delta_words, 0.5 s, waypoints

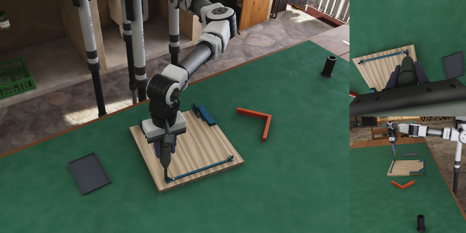R -28 745 676, 0 100 0, -92 0 -39, 35. Base. Camera 896, 0 67 74, 100 0 0

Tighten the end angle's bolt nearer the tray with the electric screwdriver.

R up 5 tipaway 0 close 35 B500500500
